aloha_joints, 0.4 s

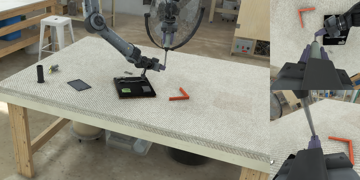R joints 19 24 -62 62 -15 21 20, 454 -14 914, 39 84 -38, 91 -42 0, 2. L joints 79 6 -104 79 -74 -8 97, 459 1 1083, -1 1 -100, -91 -40 0, 35. Torso joints 683. Base. Camera 1019 -1758 1663, -35 82 -45, 91 42 6
[1.378, 0.113, -1.810, 1.379, -1.297, -0.134, 1.686, 0.37, 0.337, 0.423, -1.085, 1.084, -0.260, 0.371, 0.344, 0.02, 0.683, 0.000, 0.000, 0.000]

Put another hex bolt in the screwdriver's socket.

[1.378, 0.114, -1.809, 1.384, -1.298, -0.136, 1.690, 0.00, 0.374, 0.421, -1.111, 1.054, -0.300, 0.410, 0.328, 0.00, 0.683, 0.000, 0.000, 0.000]
